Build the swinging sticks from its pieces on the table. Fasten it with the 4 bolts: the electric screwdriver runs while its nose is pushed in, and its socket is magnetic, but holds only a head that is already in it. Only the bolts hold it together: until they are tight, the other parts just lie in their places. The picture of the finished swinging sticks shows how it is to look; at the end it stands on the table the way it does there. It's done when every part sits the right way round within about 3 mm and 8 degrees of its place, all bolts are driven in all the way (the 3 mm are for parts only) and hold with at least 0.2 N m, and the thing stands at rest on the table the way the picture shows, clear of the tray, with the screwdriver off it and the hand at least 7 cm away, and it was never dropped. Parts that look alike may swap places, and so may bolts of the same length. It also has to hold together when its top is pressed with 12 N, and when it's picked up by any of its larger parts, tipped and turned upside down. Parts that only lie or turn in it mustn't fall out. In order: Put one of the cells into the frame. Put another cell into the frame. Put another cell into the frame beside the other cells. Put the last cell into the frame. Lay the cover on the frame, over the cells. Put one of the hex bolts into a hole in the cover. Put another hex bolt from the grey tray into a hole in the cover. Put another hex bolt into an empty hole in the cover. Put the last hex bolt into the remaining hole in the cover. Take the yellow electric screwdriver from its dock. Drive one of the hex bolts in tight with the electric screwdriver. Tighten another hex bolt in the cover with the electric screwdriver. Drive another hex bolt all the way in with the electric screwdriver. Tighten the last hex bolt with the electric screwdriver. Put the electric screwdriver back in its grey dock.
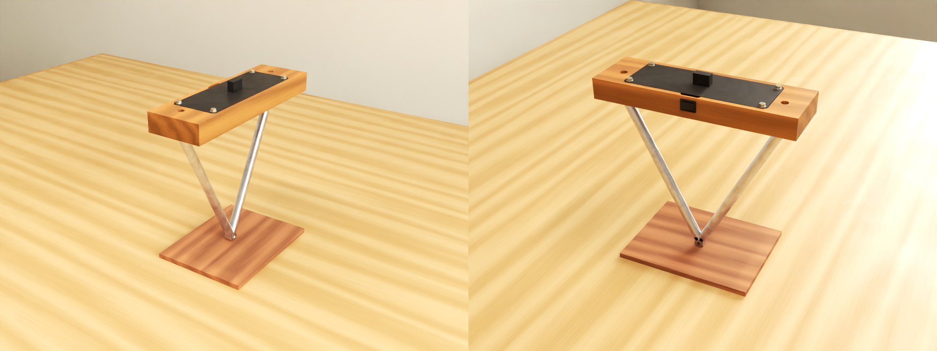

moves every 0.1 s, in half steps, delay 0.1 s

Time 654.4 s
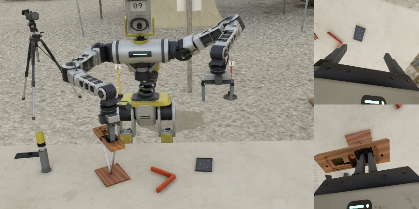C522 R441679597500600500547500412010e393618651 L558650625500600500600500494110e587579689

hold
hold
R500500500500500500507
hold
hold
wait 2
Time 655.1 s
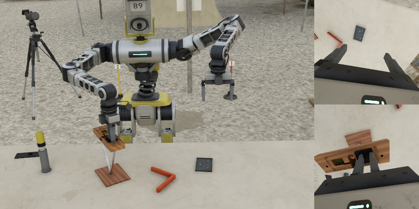C522 R441679597500600500547500412017e393618651 L558650625500600500600500494110e587579689

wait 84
R500498500
R500486500
R498472504
R489450518499502498500
R478438535500506500500
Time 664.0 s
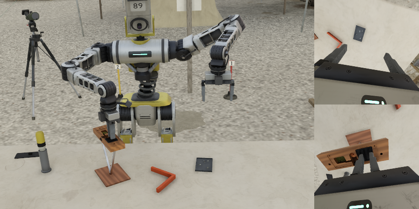C522 R440675598500600500547500412017e393616651 L558650625500600500600500494110e587579689

R461446558500514500500
R446464574500524500504
R437482580502532499500
R437496577503536500500
R436506572503538500500
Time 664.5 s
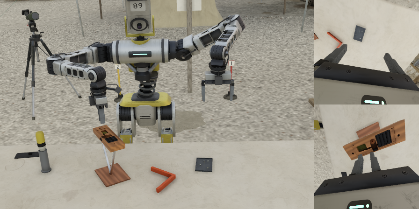C522 R427665615500600499529499404021e374611660 L558650625500600500600500494110e587579689

R433510567503540500500e432498562
R431514564502540499500
R428516561500538500505
R427518556501538502500
R429518552501538502500
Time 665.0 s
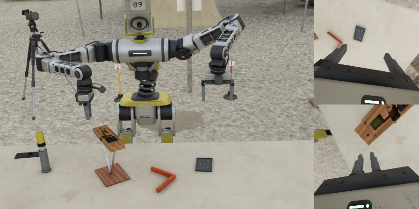C522 R409668632500600499494499400026e356611678 L558650625500600500600500494110e587578689

R427522551502538499500
R426526549502538499500
R426528546501538502500
R429530544501538502503
R427530541500538500500
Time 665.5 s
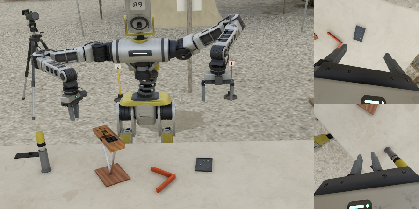C522 R389674645500600500459500409029e345613699 L558650625500600500600500494110e587578689

R424530538500540500500
R420532536500538500500
R418534534500538500500
R419536532501538502500e498504558
R420538528501538502506
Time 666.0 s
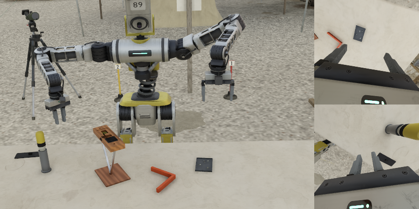C522 R366684655500600500427500432029e341614721 L558650625500600500600500494110e587578689

R420540525500538500500
R421538522500538500497
R421542519500538500500
R424546516498538501500
R425548515498538501500
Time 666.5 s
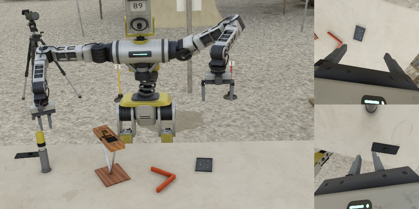C522 R345695660500600499408500461032e341613727 L558650625500600500600500494110e587579689

R428552515500538500500
R426562509500536500500
R422570505501530502500
R433572500500520503500
R452568500498512501500
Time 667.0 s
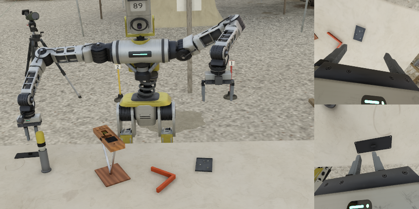C522 R327710663500600500401500488032e341615723 L558650625500600500600500494110e587579689

R473552500e503514460
R487536498
R496518498
hold
R500500500
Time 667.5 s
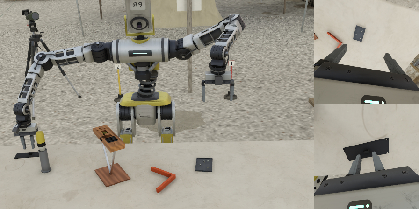C522 R322721662500600500400500492032e342619714 L558650625500600500600500494110e587578689

hold
hold
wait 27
R500500500500500500503
R502506499
R503514497500500500495
